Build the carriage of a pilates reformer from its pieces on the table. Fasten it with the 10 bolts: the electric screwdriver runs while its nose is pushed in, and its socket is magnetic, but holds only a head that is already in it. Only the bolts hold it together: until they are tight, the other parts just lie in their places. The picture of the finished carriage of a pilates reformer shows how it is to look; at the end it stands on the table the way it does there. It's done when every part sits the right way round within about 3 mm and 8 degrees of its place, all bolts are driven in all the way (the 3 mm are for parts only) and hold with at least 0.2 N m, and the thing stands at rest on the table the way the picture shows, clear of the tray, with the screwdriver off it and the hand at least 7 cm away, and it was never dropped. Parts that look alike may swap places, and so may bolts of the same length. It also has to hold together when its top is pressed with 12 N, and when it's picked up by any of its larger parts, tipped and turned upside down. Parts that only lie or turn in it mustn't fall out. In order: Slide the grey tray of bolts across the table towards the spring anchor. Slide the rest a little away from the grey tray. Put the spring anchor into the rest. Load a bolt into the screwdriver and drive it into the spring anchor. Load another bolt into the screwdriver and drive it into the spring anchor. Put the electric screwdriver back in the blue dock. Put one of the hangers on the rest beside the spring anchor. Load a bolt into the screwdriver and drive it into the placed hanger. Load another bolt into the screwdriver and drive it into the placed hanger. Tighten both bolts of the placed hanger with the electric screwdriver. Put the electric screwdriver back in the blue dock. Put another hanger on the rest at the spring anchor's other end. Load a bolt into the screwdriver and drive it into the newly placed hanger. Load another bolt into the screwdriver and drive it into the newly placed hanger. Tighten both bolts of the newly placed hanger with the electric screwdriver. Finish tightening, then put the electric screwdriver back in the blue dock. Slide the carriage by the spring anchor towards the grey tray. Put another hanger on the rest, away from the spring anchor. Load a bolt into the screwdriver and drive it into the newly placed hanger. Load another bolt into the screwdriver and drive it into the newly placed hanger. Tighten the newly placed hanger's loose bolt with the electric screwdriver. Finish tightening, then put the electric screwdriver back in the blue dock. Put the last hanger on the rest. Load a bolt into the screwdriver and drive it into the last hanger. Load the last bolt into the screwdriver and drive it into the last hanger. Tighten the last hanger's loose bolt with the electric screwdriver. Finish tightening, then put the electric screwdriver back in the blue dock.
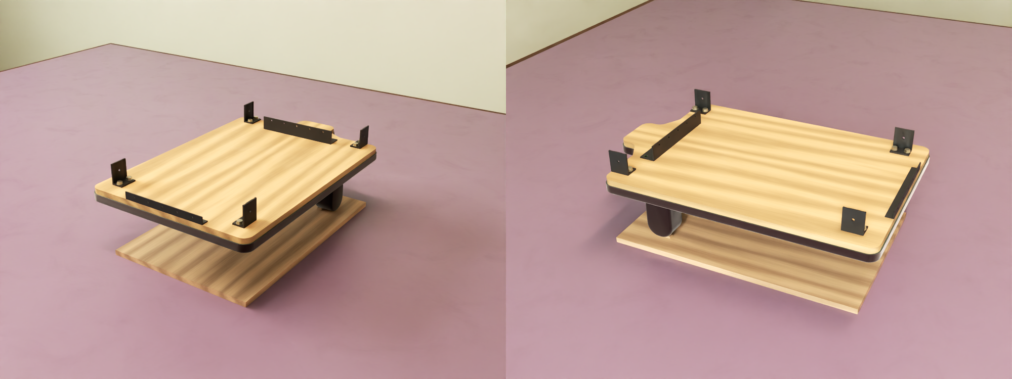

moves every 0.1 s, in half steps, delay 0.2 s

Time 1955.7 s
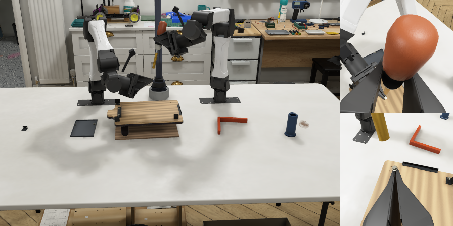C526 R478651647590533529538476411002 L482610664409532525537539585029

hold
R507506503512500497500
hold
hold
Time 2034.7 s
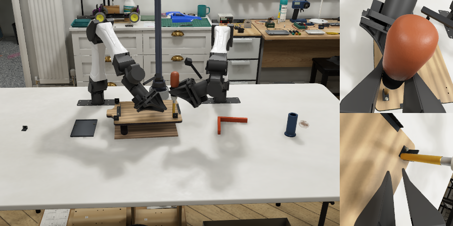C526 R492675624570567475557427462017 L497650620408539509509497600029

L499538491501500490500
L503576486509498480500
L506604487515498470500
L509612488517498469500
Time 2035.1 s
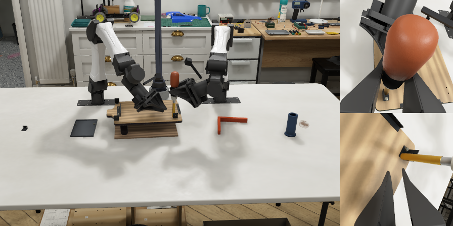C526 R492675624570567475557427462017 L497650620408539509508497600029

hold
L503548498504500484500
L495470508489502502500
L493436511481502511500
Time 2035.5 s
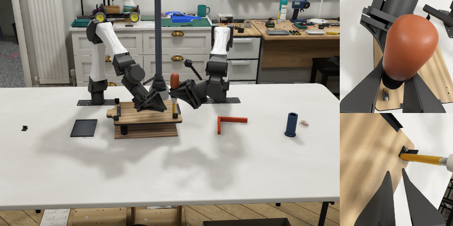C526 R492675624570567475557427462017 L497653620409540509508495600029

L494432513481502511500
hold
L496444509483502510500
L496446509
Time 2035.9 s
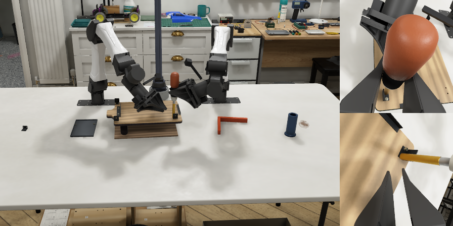C526 R492675624570567475557427462017 L497650620408539509509496600029

hold
hold
hold
hold
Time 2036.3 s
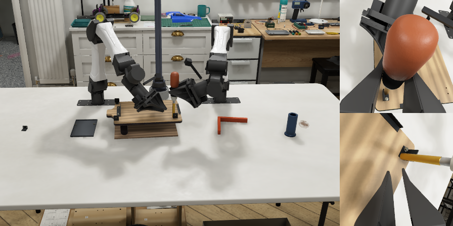C526 R492675624570567475557427462017 L497650620408539509508496600029

hold
hold
hold
hold
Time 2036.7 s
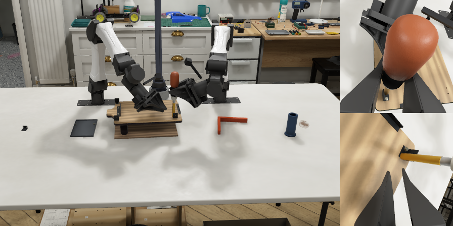C526 R492675624570567475557427462017 L497650620408539509508496600029

hold
hold
hold
L495450508
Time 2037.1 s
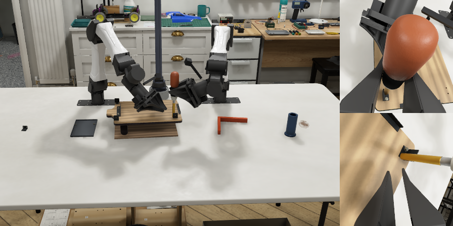C526 R492675624570567475557427462017 L497650620408539509508496600029

L498488501491502501500
L500542493501500490500
L504580491508498479500
L507606491515498470500
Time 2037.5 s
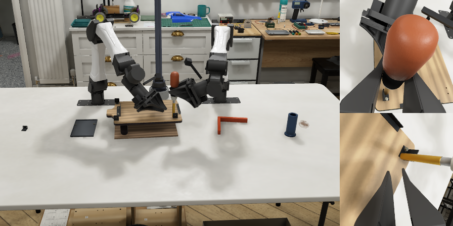C526 R492675624570567475557427462017 L497650620408539509508496600029

L508614493516498467500
L509608495
L504544500502500485500
L499466505487502505500
L496436509481504511500
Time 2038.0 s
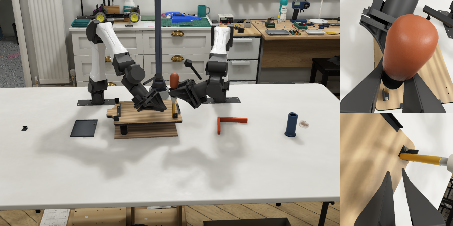C526 R492675624570567475557427462017 L497652620409540509508495600029

L496434509479502512500
L498438508
hold
L498444508480502510500
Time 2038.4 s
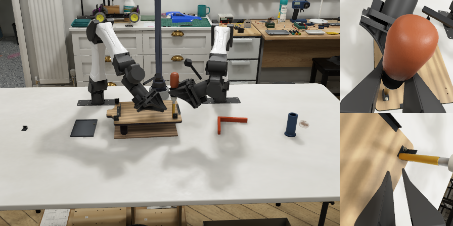C526 R492675624570567475557427462017 L497650620408539510509495600029

hold
hold
hold
hold
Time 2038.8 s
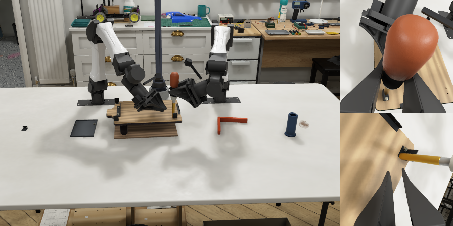C526 R492675624570567475557427462017 L497650620408539509509496600029

hold
hold
hold
hold
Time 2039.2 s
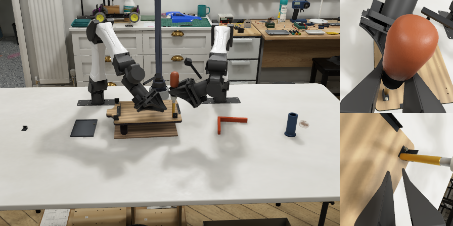C526 R492675624570567475557427462017 L497650620408539509509496600029

hold
hold
hold
hold
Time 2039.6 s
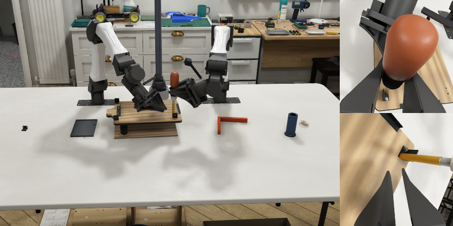C526 R492675624570567475557427462017 L497650620408539509509496600029

hold
hold
hold
hold
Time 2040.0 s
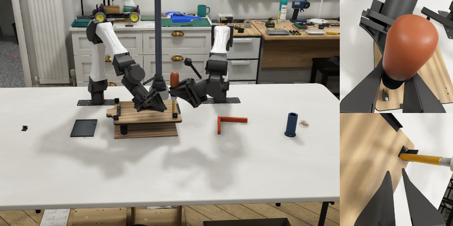C526 R492675624570567475557427462017 L497650620408539509509496600029

hold
hold
hold
hold
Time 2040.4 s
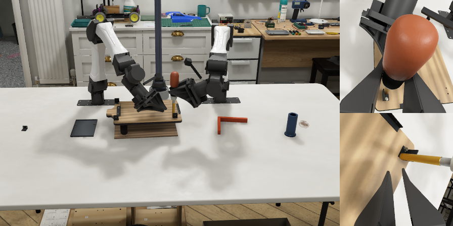C526 R492675624570567475557427462017 L497650620408539509509496600029

R494486501493500500496 L496450509482502508500
R485486509499498498500 L494456513483502507500
R476490514502498499497 L492458514484502505500
R474498523 L492460518482500506500
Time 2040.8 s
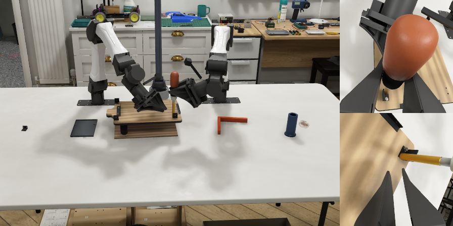C526 R492675624570567475557427462013 L497650620408539509509496600029

R471516526508496502497 L492460518480500505500
R474542527515496505500 L496460516
R482552520516498507505
R489552513514498508500 L499460510485502506500
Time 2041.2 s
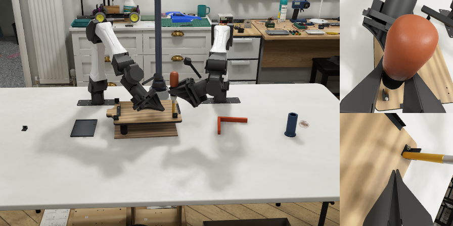C526 R489676625569568476557428461002 L497650621409540508508499600029

R493550511512500509500
R493546509
R492544510511500507500 L497458511
R487552513513500511500 L497454511485502509500
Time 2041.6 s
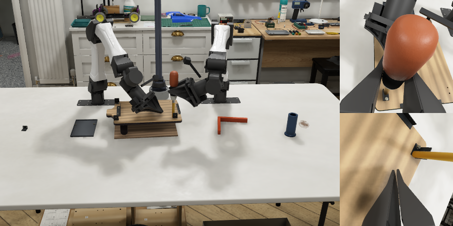C526 R489679626568570478558430459003 L497650622409541508508499600029

R482560517515502514500 L499446514482502508500
R479566519516502516500 L502432520478502511500
R477568520517502518500 L505416525475502513500
L507398531470502513500
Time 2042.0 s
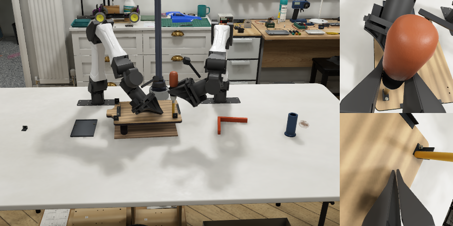C526 R489680626568570478559431458003 L496650622409541508508500600029

R484548516512502512500 L507390535467502515500
R493516509503500505500 L506400534471502515500
R499494505497500499500 L504422526478502513500
R499478505493500497500 L502442520
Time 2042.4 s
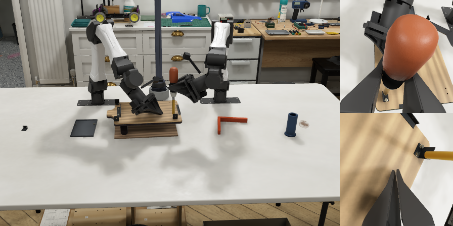C526 R489681626567571479559431458003 L497643624409541504508507599029

R498472504492500495500
R496472505
hold
hold
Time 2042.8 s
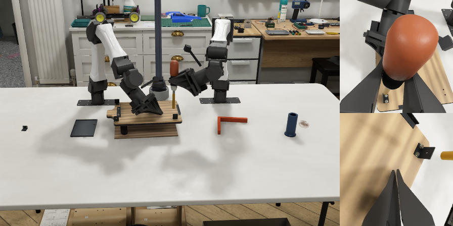C526 R489680626568570478559431458003 L497640625409541503508510599029

hold
hold
hold
hold
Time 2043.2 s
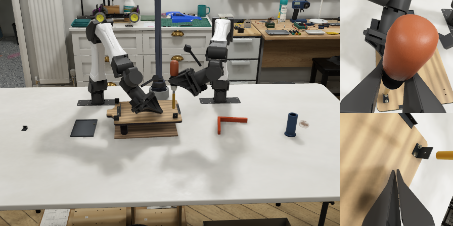C526 R489679626568570477558430459003 L497640625409541503508510599029

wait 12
R499484505496500498505
R508468502491498493500 L506462506491502512500
R521446499488496488506 L510470497498502515500
R526432496486496485500 L515474494500502516500
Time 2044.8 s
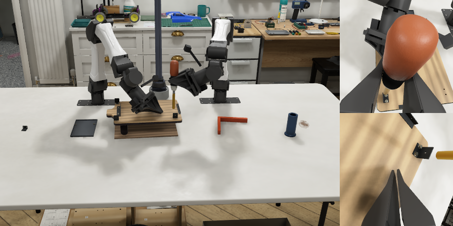C526 R489679626568570477558430459006 L497640625409541503508510599029

R528428493485496483505 L518474492503502517500
R531442489489498486500 L518476494505502516500
R529468485496498489500 L515478494505502516500
R525480487498498492500 L510474497
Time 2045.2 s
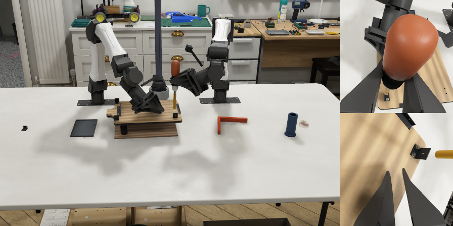C526 R490677626569569477558429460017 L499641624409540502507510599029

hold
R519490493
R519494496501498495500
hold
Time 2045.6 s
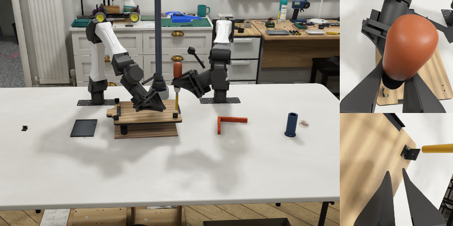C526 R491675625570567476556427462017 L501642624408540503506507600029

L501468497
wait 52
R510498494507500496500 L499470498
R501500490516504495500 L497474502
R496498489529506494500 L497476502499504514500
R490496487546510491500 L496476505
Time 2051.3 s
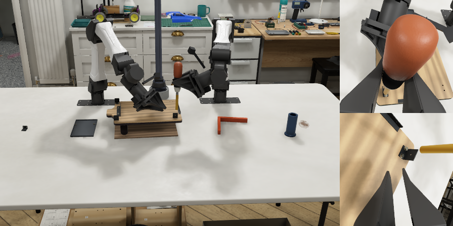C526 R491674625570567476556427462017 L501642624408540503506507600029

R487492489564514490500
R485490490581516487500 L497476507
R485484495593518484500 L498480504501506513500
R484478496601520482500 L498490501504506514500
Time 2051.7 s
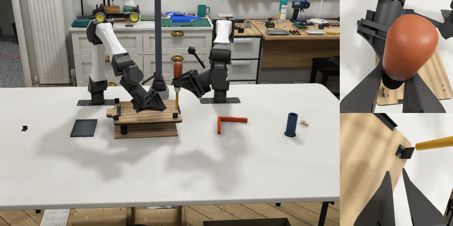C526 R491674622571567481553430452017 L501642624408540503507507600029

R481472495604522480500 L498498497505504513500
R479466492606526479500 L497504490508504514500
R478462487603526481500 L496506489508504514500
R478460483598526481500 L496504489508504514500
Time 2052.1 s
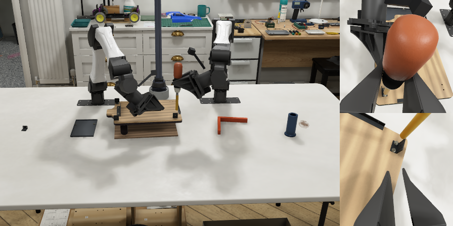C526 R488671619575566499544449426017 L501643624409540504507506600029

R482462481585522482500 L497500490508502514500
R485468483571518486500 L496492493
R489478490554514489500
L498480497
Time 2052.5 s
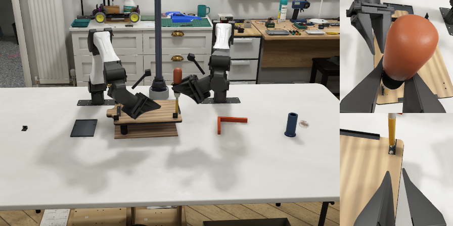C526 R485666615581556515530482406017 L501648622409540507507500600029

R498492497526506494500
hold
hold
hold
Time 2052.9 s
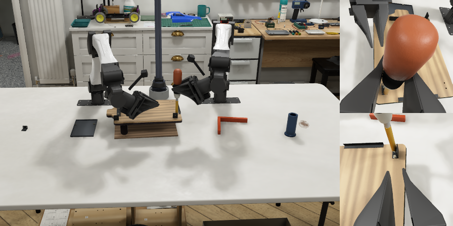C526 R484664615583552520526495404017 L501649622409540507507500600029

hold
hold
hold
hold
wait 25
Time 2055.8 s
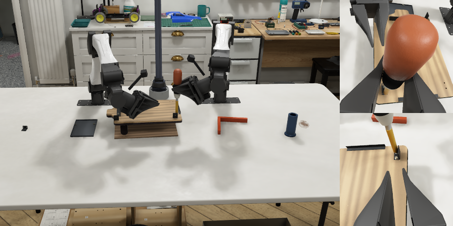C526 R484663615584550521526496404017 L501649622409540507507500600029

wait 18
R500502493508502498500 L496480498501502513500
R505498504494498501500 L499476498497502511500
R511494519477492504500 L499472498493502509500
R516500530460486507500 L500472500491502508500
R519510535442482511500 L498474501490502506500
R522516541425478514500
R521520536411474515500 L498476501488502507500
R520524525403474516500
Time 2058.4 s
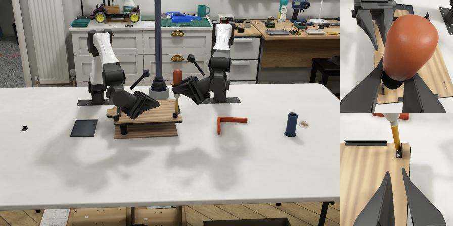C526 R486666620580556519533485407017 L500648622409540507507501600029

R516530516398476516500
R514528508396478517500
R513524502394480517500
R511514496397482515500
